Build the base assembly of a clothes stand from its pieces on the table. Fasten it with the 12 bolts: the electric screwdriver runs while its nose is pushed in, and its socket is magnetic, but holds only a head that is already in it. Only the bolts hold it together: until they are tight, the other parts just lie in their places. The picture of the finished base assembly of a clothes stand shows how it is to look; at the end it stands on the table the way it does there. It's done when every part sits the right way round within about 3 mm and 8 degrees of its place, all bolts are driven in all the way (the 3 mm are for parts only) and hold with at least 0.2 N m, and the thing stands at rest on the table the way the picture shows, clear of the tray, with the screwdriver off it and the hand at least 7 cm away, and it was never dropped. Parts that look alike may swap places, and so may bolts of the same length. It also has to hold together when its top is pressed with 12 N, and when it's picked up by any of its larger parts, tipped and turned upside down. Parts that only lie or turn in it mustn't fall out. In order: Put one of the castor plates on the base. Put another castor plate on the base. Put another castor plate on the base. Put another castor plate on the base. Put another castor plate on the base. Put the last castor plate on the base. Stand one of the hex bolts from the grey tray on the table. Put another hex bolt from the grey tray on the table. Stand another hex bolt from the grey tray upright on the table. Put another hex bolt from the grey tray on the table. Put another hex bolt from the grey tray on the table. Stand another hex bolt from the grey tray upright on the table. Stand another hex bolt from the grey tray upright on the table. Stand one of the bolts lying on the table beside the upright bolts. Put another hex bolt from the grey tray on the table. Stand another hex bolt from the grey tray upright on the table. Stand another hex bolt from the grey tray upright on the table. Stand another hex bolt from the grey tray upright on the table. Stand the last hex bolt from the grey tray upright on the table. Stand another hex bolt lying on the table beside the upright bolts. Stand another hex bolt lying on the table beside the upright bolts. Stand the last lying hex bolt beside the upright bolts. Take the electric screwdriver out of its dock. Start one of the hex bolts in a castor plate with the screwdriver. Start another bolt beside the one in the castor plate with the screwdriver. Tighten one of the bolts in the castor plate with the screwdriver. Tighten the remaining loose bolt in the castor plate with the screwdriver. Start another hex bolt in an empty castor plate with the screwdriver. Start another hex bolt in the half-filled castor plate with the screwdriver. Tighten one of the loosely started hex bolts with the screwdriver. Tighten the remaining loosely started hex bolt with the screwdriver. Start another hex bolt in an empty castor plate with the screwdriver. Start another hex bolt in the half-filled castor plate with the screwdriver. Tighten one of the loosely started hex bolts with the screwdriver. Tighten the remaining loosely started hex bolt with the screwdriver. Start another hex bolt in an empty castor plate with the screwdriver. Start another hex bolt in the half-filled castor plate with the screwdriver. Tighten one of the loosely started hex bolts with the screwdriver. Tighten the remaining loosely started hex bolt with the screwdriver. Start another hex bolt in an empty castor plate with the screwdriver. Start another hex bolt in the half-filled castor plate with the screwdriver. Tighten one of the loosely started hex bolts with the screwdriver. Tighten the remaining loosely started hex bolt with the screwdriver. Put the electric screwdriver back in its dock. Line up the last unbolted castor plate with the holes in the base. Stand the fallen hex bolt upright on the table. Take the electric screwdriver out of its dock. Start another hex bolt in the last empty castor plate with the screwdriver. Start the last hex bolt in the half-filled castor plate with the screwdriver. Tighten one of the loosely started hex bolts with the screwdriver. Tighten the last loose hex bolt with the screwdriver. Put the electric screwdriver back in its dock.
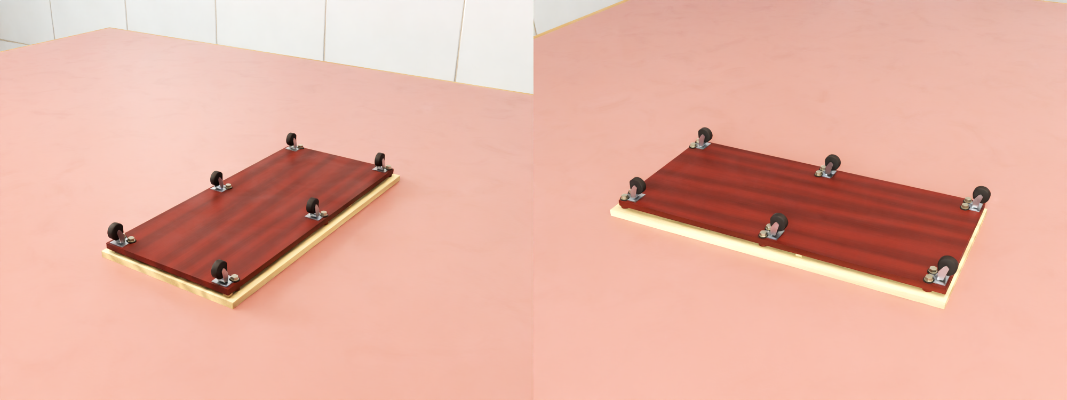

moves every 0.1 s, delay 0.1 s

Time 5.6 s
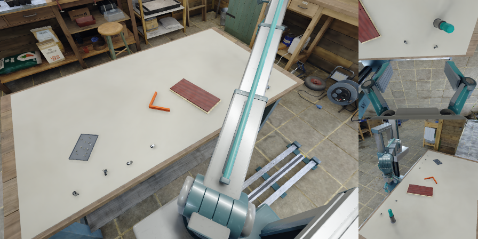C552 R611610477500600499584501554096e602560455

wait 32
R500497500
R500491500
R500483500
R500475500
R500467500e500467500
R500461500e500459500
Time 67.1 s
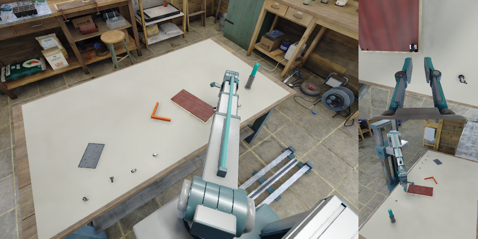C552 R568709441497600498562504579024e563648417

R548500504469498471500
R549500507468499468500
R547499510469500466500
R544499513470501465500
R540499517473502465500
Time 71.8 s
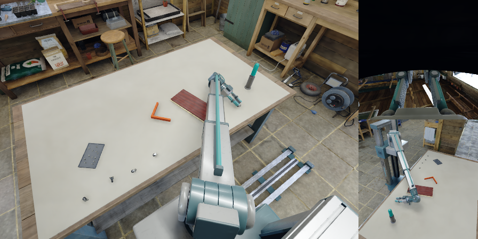C552 R600718455567537436569500573020e557689468

R499506499
hold
R500503500
R500502500
hold
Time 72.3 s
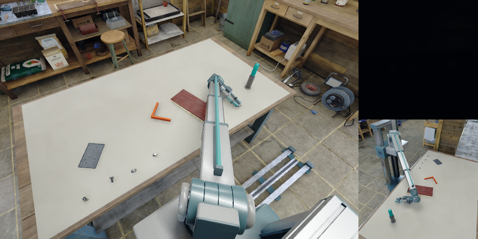C552 R599720455569537437567500574020e556691467

R500502499
hold
R500502500
hold
R500502500
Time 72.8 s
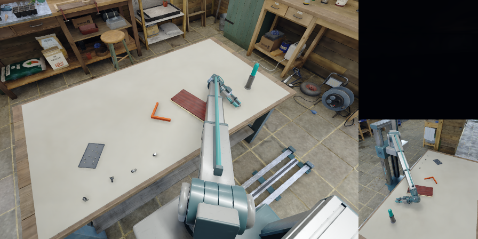C552 R599720455569537437567500574020e556691467

R500502500
R500502500
R500500500
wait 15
R501500499
hold
hold
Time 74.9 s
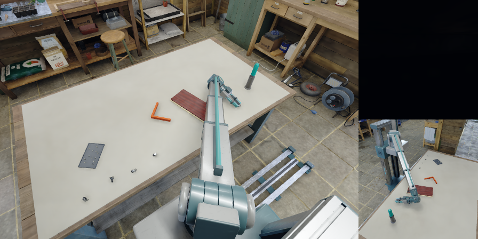C552 R599721455569537437567500574020e556691467

hold
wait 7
R500500500500500500489
hold
hold
hold
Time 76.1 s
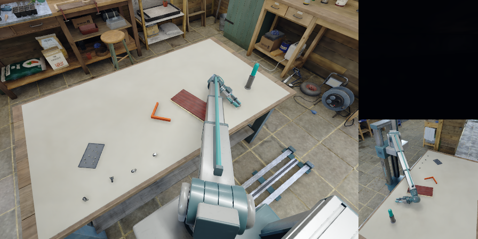C552 R599721455569537437567500574015e557691467

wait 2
R500499500
R500497500
R500494500
R500490500
R501486500
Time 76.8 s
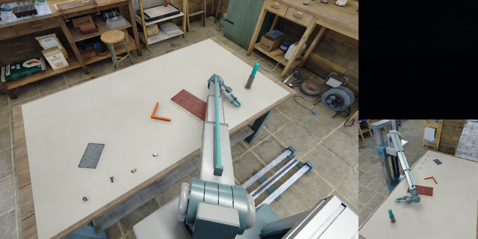C552 R599720455569537437567500574014e557691467

R501483500
R501484500
hold
hold
hold
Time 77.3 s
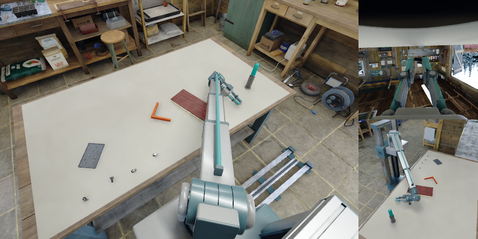C552 R600715455569537437567500574014e557686467

hold
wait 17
R496494497504502501500
R490486494509505501500
R482477489516508503500
R476471485522511504500
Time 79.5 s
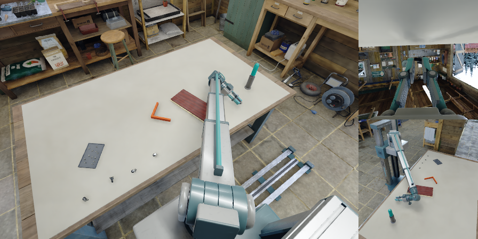C552 R599713454567539437569499573014e557683466

R469471481528515505500
R462476477533518506500
R457483475537520506500
R455489473540521507500
R454494472541521507500
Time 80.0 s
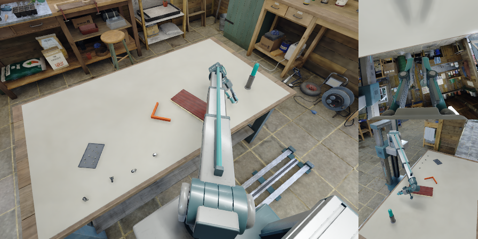C552 R587703447553565446582479554014e553661453

R453497472541521507500
R453499473541521507500
R453500475541521507500
R454500475541521508500
R454501474541521508500
